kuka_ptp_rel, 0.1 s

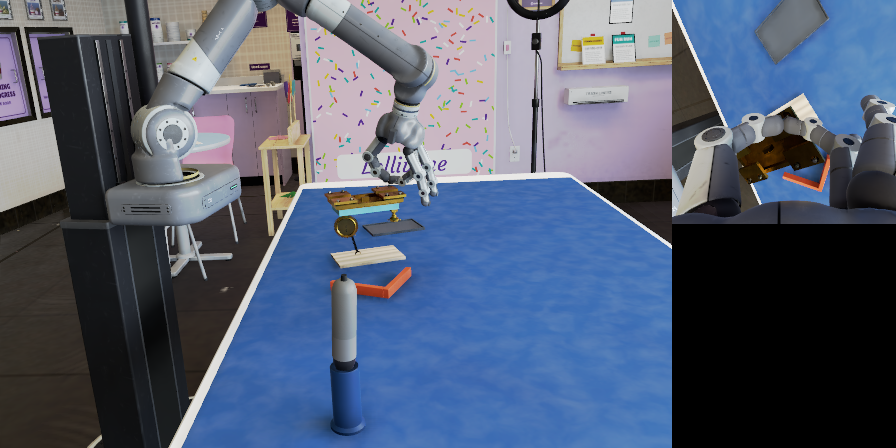R joints -46 34 -36 100 12 83 -19, 509 231 172, -27 19 -94, 94 -15 -30, 0, tips 0 -12 158, 30 106 171, 0 8 160, -30 105 170. Torso joints 709. Base. Camera 780 -1210 504, -26 92 -28, 96 26 -6

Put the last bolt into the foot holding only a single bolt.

PTP_REL {A1 -0.71, A2 0.26, A3 -0.97, A4 -0.09, A5 0.32, A6 0.48, A7 -0.48}
SET_torso({t1 -3.0})
